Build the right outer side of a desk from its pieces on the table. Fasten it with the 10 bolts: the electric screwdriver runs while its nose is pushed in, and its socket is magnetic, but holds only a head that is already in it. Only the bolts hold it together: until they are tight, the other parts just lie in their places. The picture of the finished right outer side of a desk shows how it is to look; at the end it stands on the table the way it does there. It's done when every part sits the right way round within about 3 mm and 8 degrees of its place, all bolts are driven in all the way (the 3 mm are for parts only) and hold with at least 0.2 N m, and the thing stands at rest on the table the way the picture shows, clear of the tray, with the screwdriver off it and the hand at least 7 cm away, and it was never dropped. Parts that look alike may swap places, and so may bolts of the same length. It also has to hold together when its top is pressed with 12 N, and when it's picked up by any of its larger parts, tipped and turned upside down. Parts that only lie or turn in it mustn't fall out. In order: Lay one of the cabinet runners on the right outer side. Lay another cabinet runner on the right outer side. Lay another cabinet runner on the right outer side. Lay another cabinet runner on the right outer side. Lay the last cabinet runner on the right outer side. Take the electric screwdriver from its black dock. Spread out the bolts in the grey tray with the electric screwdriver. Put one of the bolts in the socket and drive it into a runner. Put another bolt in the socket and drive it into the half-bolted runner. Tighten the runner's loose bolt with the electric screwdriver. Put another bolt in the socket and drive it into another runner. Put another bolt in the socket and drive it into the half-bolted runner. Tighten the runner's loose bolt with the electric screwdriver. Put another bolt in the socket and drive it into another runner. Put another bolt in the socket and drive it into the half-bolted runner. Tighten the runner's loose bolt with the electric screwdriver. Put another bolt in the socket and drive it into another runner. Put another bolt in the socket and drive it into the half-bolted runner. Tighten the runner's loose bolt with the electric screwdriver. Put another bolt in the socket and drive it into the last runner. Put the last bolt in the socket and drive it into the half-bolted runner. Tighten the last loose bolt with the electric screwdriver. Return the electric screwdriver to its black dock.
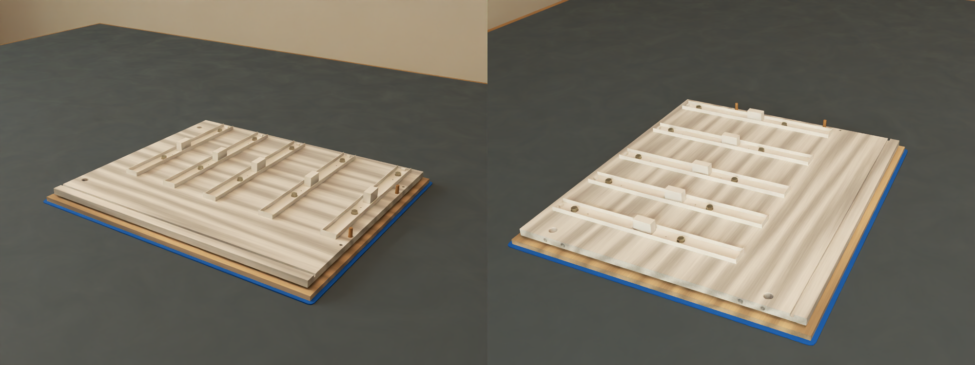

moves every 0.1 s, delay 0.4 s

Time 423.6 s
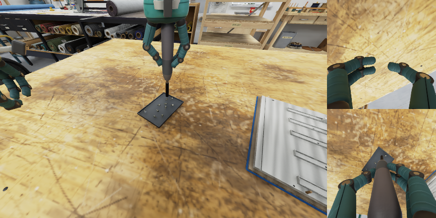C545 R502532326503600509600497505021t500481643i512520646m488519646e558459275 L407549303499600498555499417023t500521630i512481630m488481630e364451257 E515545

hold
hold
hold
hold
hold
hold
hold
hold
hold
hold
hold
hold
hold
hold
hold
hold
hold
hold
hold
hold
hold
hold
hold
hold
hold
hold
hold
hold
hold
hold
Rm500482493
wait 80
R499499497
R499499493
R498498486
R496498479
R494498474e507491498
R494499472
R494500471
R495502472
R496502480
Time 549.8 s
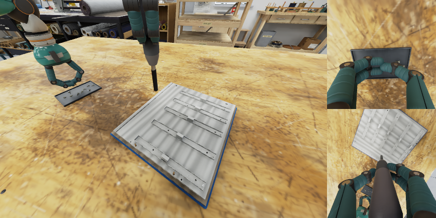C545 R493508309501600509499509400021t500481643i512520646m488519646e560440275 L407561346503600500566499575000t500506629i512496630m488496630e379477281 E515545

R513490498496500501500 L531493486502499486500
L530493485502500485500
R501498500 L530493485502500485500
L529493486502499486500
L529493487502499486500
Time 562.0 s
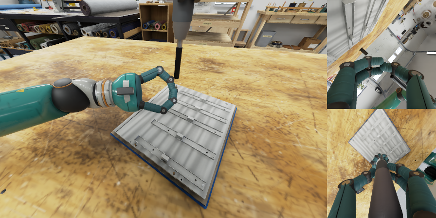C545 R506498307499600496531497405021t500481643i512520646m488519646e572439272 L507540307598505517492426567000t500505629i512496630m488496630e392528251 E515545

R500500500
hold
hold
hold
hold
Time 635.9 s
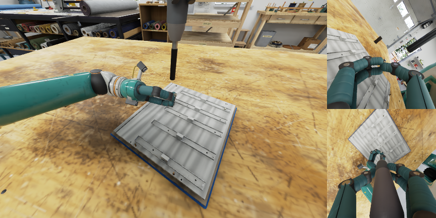C545 R504498306499600497534498406021t500482643i512520646m488519646e571439273 L507546305596503471483425436000t500505628i512495629m488496630e405528265 E515545

R502512501500489500500
R501510499500494500500
R501507499
R500504499
R499502500
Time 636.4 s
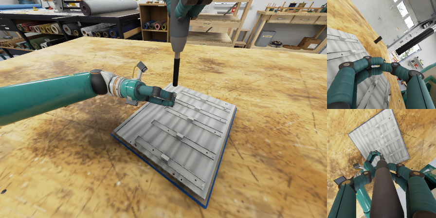C545 R505503306502600497552497414021t500482643i512520646m488519646e571442273 L507546305596503471483425436000t500505628i512495629m488496630e405528265 E515545

hold
hold
hold
hold
hold
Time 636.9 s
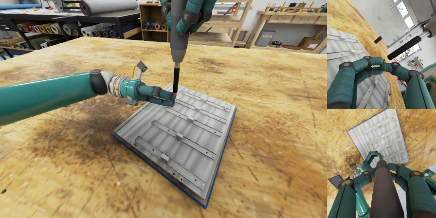C545 R505507306502600498556497417021t500482643i512520646m488519646e571444274 L507546305596503471483425436000t500505628i512495629m488496630e405528266 E515545

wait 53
R501500500
R501501500
R502502500
R501502500
R500502500
hold
R500500500
R500500500
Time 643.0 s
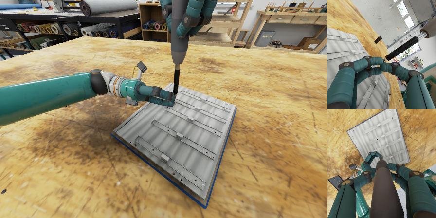C545 R506508306502600497556497417021t500482643i512520646m488519646e571445274 L507546305596503471483425436000t500505628i512495629m488496630e405528265 E515545

hold
R500500500
hold
R501499499
R501499500
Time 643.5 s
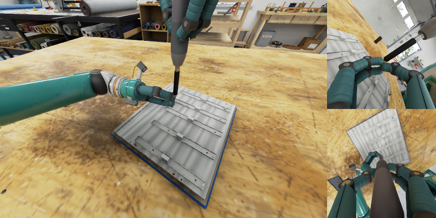C545 R506509306502600497556497417021t500482643i512520646m488519646e571445274 L507546305596503471483425436000t500505628i512495629m488496630e405528266 E515545

hold
R500500501
hold
R499500501
R499499500
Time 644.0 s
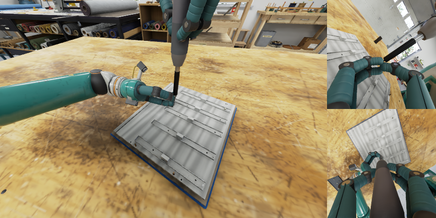C545 R506509306501600498556497417021t500482643i512520646m488519646e572445274 L507546305596503471483425436000t500505628i512495629m488496630e405528265 E515545

R500499499
hold
R501499499
hold
R500500500
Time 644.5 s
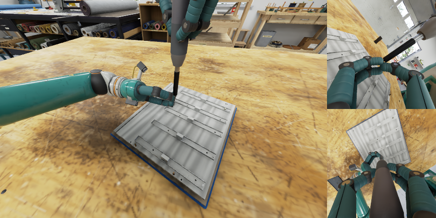C545 R506509306502600497556497417021t500482643i512520646m488519646e571446274 L507546305596503471483425436000t500505628i512495629m488496630e405528265 E515545

hold
hold
L500499500
R499498500
R500496500
R500495500
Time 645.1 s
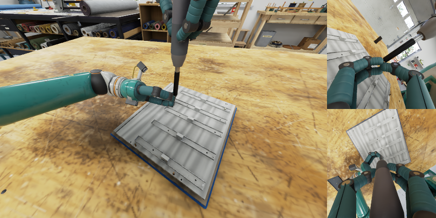C545 R506509306501600498556497417021t500482643i512520646m488519646e571446274 L507546305596503471483425436000t500505628i512495629m488496630e405528265 E515545

R500492500
R500491499
Lt500498499i500501500m500502499
hold
Li500501500
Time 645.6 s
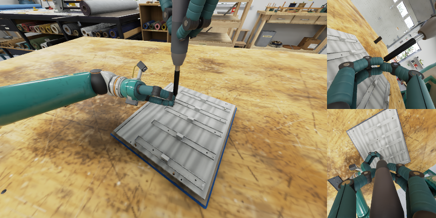C545 R506508306502600498556497417021t500482643i512520646m488519646e571445274 L507546305596503471483425436000t500505628i512495630m488496630e405528266 E515545

Li500502499
Lt500498499m500502499
hold
hold
hold
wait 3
